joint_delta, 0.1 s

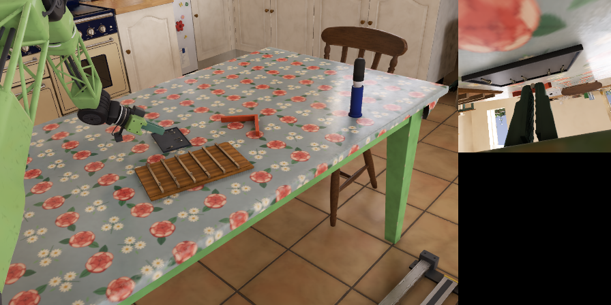R joints -11 59 89 -82 51 -40, 1035 -5 32, 38 -72 -58, 88 47 0, 6. Torso joints 609. Base. Camera -150 -360 633, 86 10 -50, 8 -99 -7

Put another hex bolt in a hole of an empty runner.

R510479505543469460494 B500500500
